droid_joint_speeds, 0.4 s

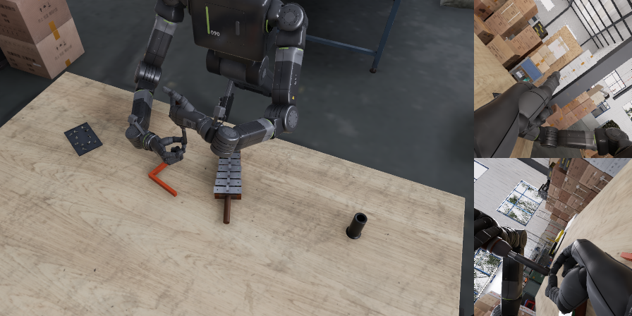R joints 32 15 -36 68 134 -55 -6, 476 41 146, -44 87 22, 89 45 2, 0, tips 17 38 106, 19 52 108, 7 45 65, -10 42 57, -21 41 52. L joints 45 13 -21 79 122 -85 23, 426 7 328, -81 -58 9, -58 81 -9, 0, tips 65 -95 79, 22 -39 73, 5 -35 68, -11 -34 68, -30 -50 76. Torso joints 283. Base. Camera 1167 517 1083, -58 -25 -77, -40 91 1

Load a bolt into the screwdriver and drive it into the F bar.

[-0.23, 0.02, 0.09, 0.31, -0.07, 0.41, -0.05, 1.00, 0.000, 0.000, 0.000, 0.000, 0.000, 0.000, 0.000, 0.000, 0.000, 0.000, 0.000, 0.000, 0.000, 0.000, 0.000, 0.00, 0.00, 0.00, 0.00, 0.00, 0.00, 0.00, 1.00, 0.000, 0.000, 0.000, 0.000, 0.000, 0.000, 0.000, 0.000, 0.000, 0.000, 0.000, 0.000, 0.000, 0.000, 0.000, 0.000, 0.000, 0.000, 0.000]
